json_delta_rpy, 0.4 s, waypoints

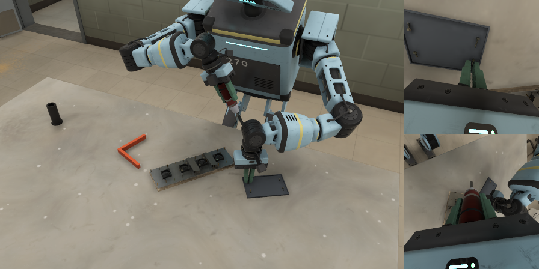R 382 17 243, 0 50 -87, 17 86 49, 36. L 520 154 18, 0 1 -100, 46 -89 0, 6. Base. Camera 1352 357 921, -70 -32 -64, -42 91 0

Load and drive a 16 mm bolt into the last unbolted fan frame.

{"right": {"position": {"x": -0.1, "y": -0.2, "z": 1.1}, "rotation": {"roll": 0.1, "pitch": 0.0, "yaw": 0.0}, "grip": 0.24}, "left": {"position": {"x": 0.1, "y": -0.1, "z": -3.1}, "grip": 0.07}}
